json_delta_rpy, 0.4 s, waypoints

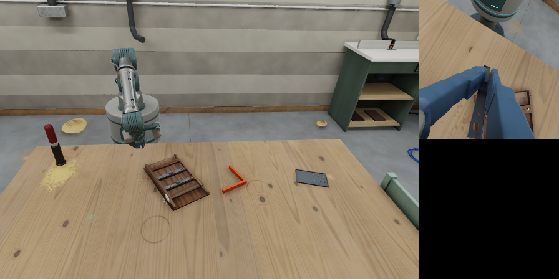R 566 111 878, -55 -1 -84, -16 98 10, 7. Base. Camera 1668 285 1654, -82 12 -56, 12 99 3

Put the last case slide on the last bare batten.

{"arm": {"position": {"x": 21.1, "y": 44.0, "z": -7.9}, "rotation": {"roll": -1.5, "pitch": 10.7, "yaw": -25.1}, "grip": 0.09}}
